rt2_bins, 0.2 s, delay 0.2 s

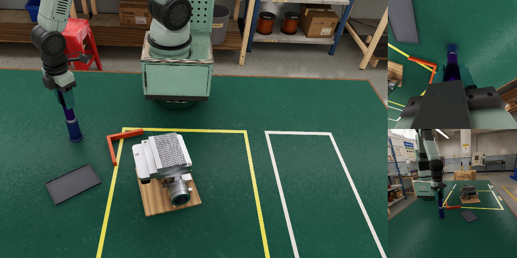R 256 -357 169, 0 0 -100, -63 -77 0, 35. Camera 1090 14 869, -72 4 -70, 1 100 5

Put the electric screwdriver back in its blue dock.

0 128 128 130 128 128 128 115
